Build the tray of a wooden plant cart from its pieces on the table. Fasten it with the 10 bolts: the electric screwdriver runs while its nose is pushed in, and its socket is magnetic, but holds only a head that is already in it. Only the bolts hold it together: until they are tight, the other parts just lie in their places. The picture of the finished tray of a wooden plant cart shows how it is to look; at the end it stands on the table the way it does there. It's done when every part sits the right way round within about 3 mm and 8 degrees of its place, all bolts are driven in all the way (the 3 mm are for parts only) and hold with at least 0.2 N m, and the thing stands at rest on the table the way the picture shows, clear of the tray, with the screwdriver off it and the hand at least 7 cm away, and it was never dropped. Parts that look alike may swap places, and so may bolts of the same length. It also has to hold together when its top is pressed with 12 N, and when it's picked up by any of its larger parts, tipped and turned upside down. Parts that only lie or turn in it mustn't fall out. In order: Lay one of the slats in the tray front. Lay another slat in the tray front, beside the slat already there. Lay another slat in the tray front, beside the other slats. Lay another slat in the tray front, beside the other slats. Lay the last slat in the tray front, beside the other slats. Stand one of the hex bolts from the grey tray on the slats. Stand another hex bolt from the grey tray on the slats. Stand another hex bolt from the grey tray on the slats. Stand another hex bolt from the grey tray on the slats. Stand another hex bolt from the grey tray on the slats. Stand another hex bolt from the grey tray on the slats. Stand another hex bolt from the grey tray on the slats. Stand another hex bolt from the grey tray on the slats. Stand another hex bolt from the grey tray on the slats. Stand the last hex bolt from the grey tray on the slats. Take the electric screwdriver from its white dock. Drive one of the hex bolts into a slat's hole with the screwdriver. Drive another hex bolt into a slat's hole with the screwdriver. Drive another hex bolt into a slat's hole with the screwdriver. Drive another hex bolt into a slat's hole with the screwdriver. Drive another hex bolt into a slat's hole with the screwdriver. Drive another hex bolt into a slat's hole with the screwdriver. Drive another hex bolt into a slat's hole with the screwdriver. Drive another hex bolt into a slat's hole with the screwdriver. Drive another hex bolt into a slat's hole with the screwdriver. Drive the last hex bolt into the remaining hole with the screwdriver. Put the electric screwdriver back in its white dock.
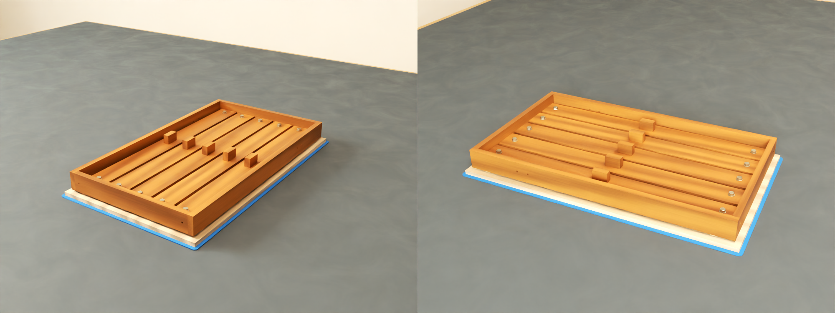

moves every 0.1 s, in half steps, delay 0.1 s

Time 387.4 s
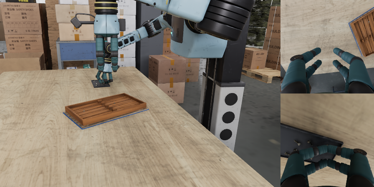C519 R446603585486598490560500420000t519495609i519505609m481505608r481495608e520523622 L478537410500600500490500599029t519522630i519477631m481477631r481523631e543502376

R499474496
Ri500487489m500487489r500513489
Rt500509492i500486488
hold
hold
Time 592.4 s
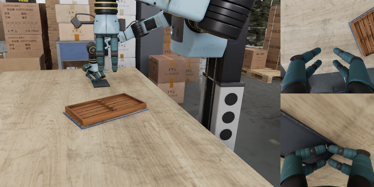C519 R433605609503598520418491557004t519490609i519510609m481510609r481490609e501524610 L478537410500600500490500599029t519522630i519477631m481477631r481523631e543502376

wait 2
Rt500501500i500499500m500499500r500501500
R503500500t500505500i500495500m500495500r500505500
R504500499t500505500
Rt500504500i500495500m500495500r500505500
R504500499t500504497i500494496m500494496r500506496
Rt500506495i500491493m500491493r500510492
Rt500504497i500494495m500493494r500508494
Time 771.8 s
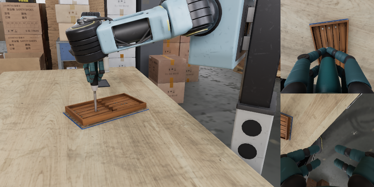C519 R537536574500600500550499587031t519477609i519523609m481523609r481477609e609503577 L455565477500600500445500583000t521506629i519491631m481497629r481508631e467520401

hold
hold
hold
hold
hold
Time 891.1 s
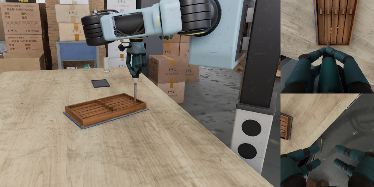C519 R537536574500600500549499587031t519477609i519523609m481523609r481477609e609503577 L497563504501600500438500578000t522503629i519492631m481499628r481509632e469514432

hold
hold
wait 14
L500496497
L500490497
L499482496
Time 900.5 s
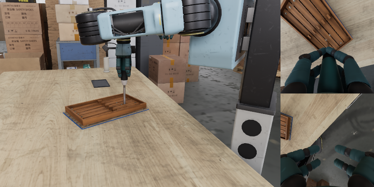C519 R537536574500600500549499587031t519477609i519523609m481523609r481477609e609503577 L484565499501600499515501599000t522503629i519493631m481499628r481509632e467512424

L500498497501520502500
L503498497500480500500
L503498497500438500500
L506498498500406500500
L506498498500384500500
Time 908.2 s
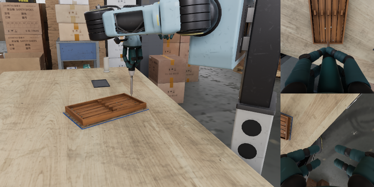C519 R537536574500600500550499587031t519477609i519523609m481523609r481477609e609503577 L492557510501600500438501579000t522503629i519493631m481499628r481509632e471510436

L498508494
L499514496
L500516497
L502516499
L503514497
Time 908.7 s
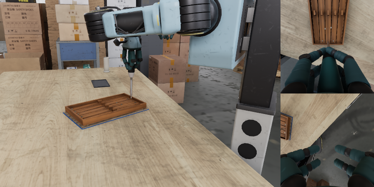C519 R537536574500600500550499587031t519477609i519523609m481523609r481477609e609503577 L492559510501600500438501579000t522503629i519493631m481499628r481509632e471511436

L503510497
L502506496
L500502497
L500500497
hold
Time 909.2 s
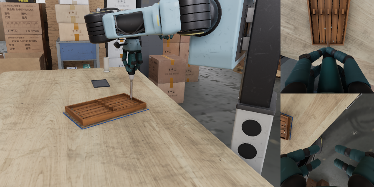C519 R537536574500600500550499587031t519477609i519523609m481523609r481477609e609503577 L492562510501600500438501579000t522503629i519493631m481499628r481509632e471512436

hold
hold
hold
hold
hold
hold
hold
hold
hold
hold
hold
hold
hold
L502498496
hold
hold
L502496496
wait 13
L500502497
L500506497
L500510497
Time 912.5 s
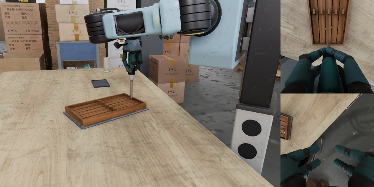C519 R537536574500600500550499587031t519477609i519523609m481523609r481477609e609503577 L492562510501600500438501579000t522503629i519493631m481499628r481509632e471512436

L500510497
L500512497
hold
hold
hold
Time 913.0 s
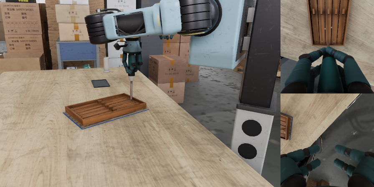C519 R537536574500600500550499587031t519477609i519523609m481523609r481477609e609503577 L492564510501600500438501579000t522503629i519493631m481499628r481509632e471513436

hold
hold
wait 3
L500500497
L500502497
L500506497
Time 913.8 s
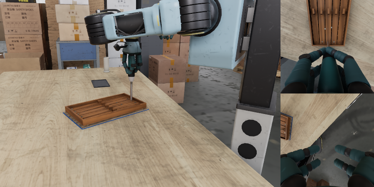C519 R537536574500600500550499587031t519477609i519523609m481523609r481477609e609503577 L492564510501600500438501579000t522503629i519493631m481499628r481509632e471513436

L502508499
hold
hold
L500506497
hold
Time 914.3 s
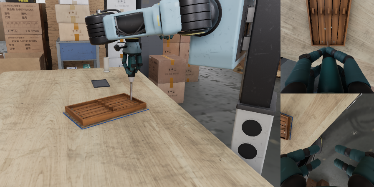C519 R537536574500600500550499587031t519477609i519523609m481523609r481477609e609503577 L492565510501600500438501579000t522503628i519493631m481499628r481509632e471514436

hold
L500506497
hold
L500506497
hold
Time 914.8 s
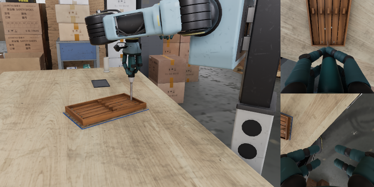C519 R537536574500600500550499587031t519477609i519523609m481523609r481477609e609503577 L492565510501600500438501579000t522503628i519493631m481499628r481509632e471514436

L500508497
hold
hold
hold
hold
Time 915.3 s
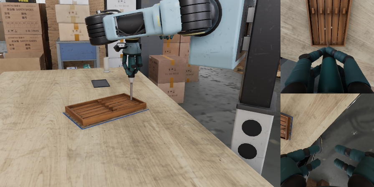C519 R537536574500600500550499587031t519477609i519523609m481523609r481477609e609503577 L492565510501600500438501579000t522503628i519493631m481499628r481509632e471514436

hold
L502506496
L502508496
hold
hold
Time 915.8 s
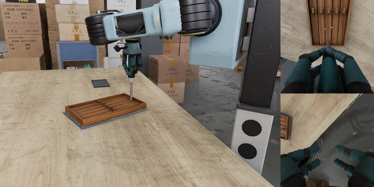C519 R537536574500600500550499587031t519477609i519523609m481523609r481477609e609503577 L492565510501600500438501579000t522503628i519493631m481499628r481509632e471514436

L500506497
hold
hold
L500508497
hold
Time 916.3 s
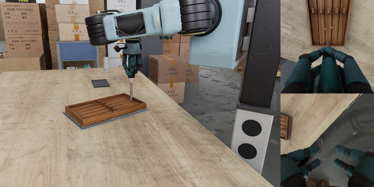C519 R537536574500600500550499587031t519477609i519523609m481523609r481477609e609503577 L492565510501600500438500579000t522503628i519493631m481499628r481509632e471514436

hold
hold
hold
hold
hold
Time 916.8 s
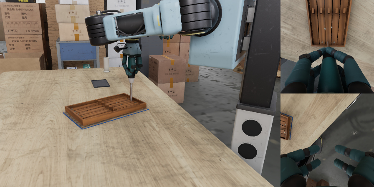C519 R537536574500600500550499587031t519477609i519523609m481523609r481477609e609503577 L492566510501600500438500579000t522503628i519493631m481499628r481509632e471514436

L500508497
hold
hold
hold
hold
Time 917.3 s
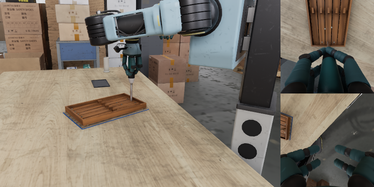C519 R537536574500600500550499587031t519477609i519523609m481523609r481477609e609503577 L492566510501600500438500579000t522503628i519493631m481499628r481509632e471514436

hold
hold
L500508497
hold
hold
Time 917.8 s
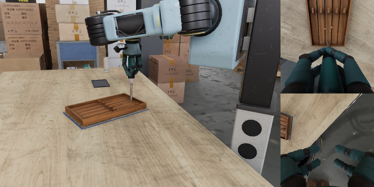C519 R537536574500600500550499587031t519477609i519523609m481523609r481477609e609503577 L492566510501600500438501579000t522503628i519493631m481499628r481509632e471514436

hold
hold
hold
hold
hold
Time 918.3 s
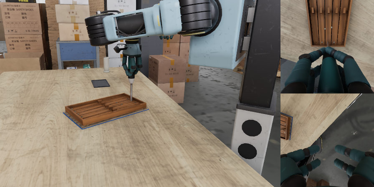C519 R537536574500600500550499587031t519477609i519523609m481523609r481477609e609503577 L492566510501600500438500578000t522503628i519492631m481500628r481510632e471514436

hold
hold
Le498492501
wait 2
L500500497
L500494497
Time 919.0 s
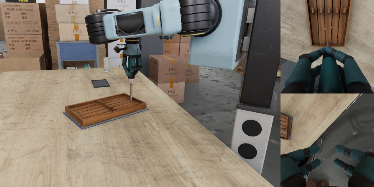C519 R537536574500600500549499587031t519477609i519523609m481523609r481477609e609504577 L492566510501600500438500579000t522503628i519492631m481500628r481510632e471513436

L500490497
L500486497
L500486497
L500482497
L503482497
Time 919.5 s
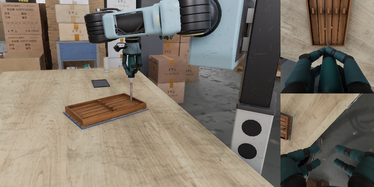C519 R536536574500600500549499587031t519477609i519523609m481523609r481477609e609504577 L492565510501600500438501579000t522503628i519492631m481500628r481510632e471512436

Li500518491
hold
hold
hold
hold
hold
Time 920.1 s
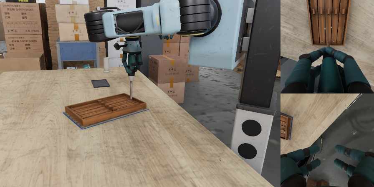C519 R537536574500600500549499587031t519477609i519523609m481523609r481477609e609504577 L492563510501600500438501579000t522503628i519492631m481500628r481510632e471512436

hold
hold
hold
Lm500511494
Lt497493497
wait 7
L500492497
L499484496
L492474488
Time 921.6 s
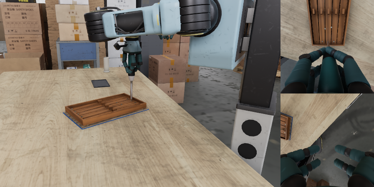C519 R537536574500600500550499587031t519477609i519523609m481523609r481477609e609504577 L492563510501600500438501579000t522503629i519492631m481500628r481510632e471511436

L483466475
L470466457500498500500
L456476438
L452486433
L457492439499500498500
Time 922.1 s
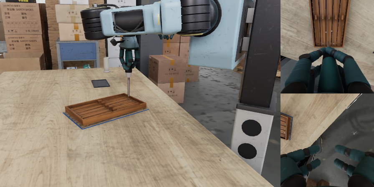C519 R537536574500600500550500587031t519477609i519523609m481523609r481477609e609504577 L488558505501600500438500578000t522503629i519492631m481500628r481510632e468509430

L472494456
L485494473
hold
hold
hold
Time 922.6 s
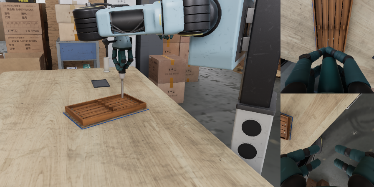C519 R537536574500600500550499587031t519477609i519523609m481523609r481477609e609504577 L482557497502600500438501578000t522503629i519492631m481500628r481510632e466509422

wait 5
Li500517492
hold
hold
Li500518491
hold
hold
hold
Lt497493496
hold
hold
hold
Lr500477489
hold
hold
hold
hold
